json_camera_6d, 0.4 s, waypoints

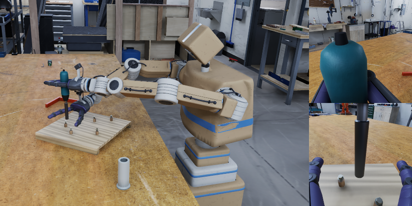R -394 74 1433, -46 48 -75, -89 -20 42, 126, tips 0 -75 146, 0 74 147. L -431 -94 1415, -95 -12 30, 32 -33 89, 0, tips 0 -22 143, 0 -30 157. Base. Camera 1440, 5 -93 -35
{"right": {"position": [-0.394, 0.074, 1.433], "rotation": [-0.048, -0.854, -0.517, -0.885, -0.203, 0.418], "gripper": 0.126, "thumb": [0.000, -0.075, 0.146], "index": [0.000, 0.074, 0.147]}, "left": {"position": [-0.431, -0.094, 1.415], "rotation": [0.005, -0.936, -0.352, 0.323, -0.331, 0.886], "gripper": 0.000, "thumb": [0.000, -0.022, 0.143], "index": [0.000, -0.030, 0.157]}, "base": [0.000, 0.000, 0.000]}

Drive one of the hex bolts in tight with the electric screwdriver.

{"right": {"position": [-0.394, 0.074, 1.433], "rotation": [-0.048, -0.854, -0.517, -0.885, -0.203, 0.419], "gripper": 0.126, "thumb": [0.000, -0.074, 0.146], "index": [0.000, 0.074, 0.147]}, "left": {"position": [-0.431, -0.094, 1.415], "rotation": [-0.001, -0.937, -0.349, 0.324, -0.331, 0.886], "gripper": 0.000, "thumb": [0.000, -0.057, 0.109], "index": [0.000, 0.025, 0.140]}, "base": [0.006, 0.010, -0.060]}
